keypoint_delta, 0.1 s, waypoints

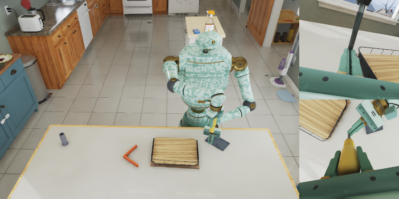R 348 1017 1079, 0 100 0, 75 0 66, 34. L 352 1194 1091, -33 6 -94, -94 0 34, 2. Base. Camera 1305, -2 60 80, 100 4 0

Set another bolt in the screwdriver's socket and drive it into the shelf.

R501502501524500521473501477 L500499501497498500505498498 B500500500
